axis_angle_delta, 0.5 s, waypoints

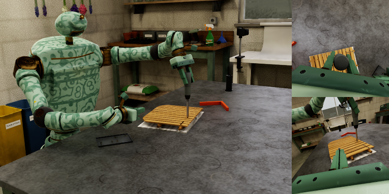R 611 48 868, -9 99 -11, 100 9 0, 2. L 710 267 974, 42 -3 -91, -7 -100 0, 34. Base. Camera 1631 -921 1314, -69 68 -26, 71 71 -4

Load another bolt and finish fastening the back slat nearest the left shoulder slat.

right position: -0.2 0.0 0.0; gripper: 0.0
left position: 0.0 0.0 0.6; rotation: 0.30 -0.82 0.48 0.3; gripper: 2.4
base: 0.0 0.0 0.0
